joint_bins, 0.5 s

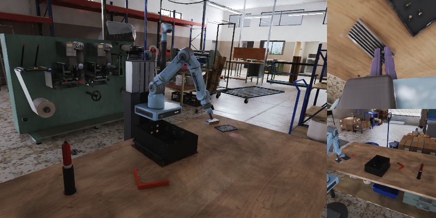R joints 3 41 22 124 19 -5 -48, 525 157 56, 31 29 -91, 67 -74 0, 6. Torso joints 482. Base. Camera 1346 -1223 559, -67 69 -28, 71 71 4

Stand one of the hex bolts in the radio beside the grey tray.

107 125 111 130 153 118 149 12 128 128 128 128
